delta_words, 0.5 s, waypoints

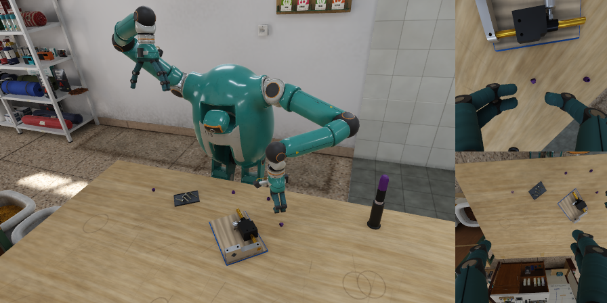R -323 364 1085, -10 96 -24, 92 0 -38, 126, tips 0 -75 146, 12 74 147, -12 74 147. L 115 784 855, 0 100 0, -13 0 99, 38, tips 0 28 130, 12 -28 131, -12 -27 131. Base. Camera 906, -5 53 85, 100 9 0

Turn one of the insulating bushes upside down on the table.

R right 0 L right 18 down 84 away 10 tipaway 0 close 24t500486494i500513496m500514495 B500500500
